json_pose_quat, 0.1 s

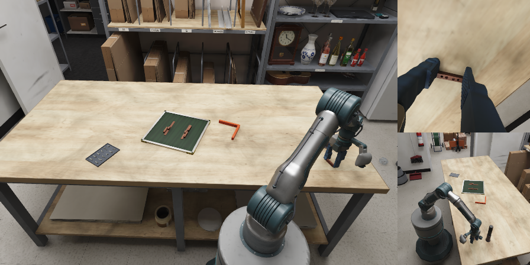R 417 -433 14, -10 -4 -99, -91 -39 11, 45. Base. Camera -471 240 926, 77 2 -63, 3 -100 1
{"arm": {"position": [0.417, -0.433, 0.014], "rotation": [0.045, 0.834, -0.549, -0.032], "gripper": 0.045}, "base": [0.000, 0.000, 0.000]}

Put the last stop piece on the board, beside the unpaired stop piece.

{"arm": {"position": [0.416, -0.433, 0.014], "rotation": [0.049, 0.833, -0.550, -0.035], "gripper": 0.038}}
